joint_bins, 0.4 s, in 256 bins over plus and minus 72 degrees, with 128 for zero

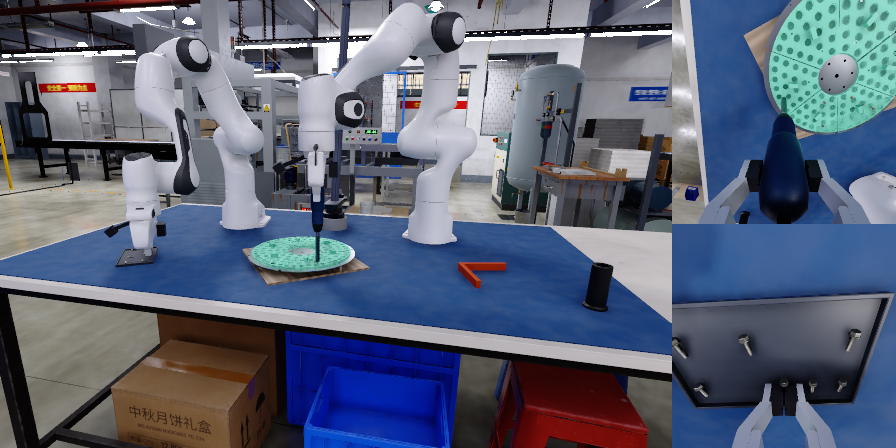R joints -34 24 13 148 -32 10 -110, 463 -463 15, 0 0 -100, -87 -50 0, 2. L joints 0 5 34 133 -4 44 -38, 483 66 215, 0 1 -100, -97 -25 0, 36. Camera 1406 326 380, -95 -21 -24, -22 97 1

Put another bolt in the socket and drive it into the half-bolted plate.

122 122 135 130 133 132 124 1 128 127 128 128 129 129 128 85
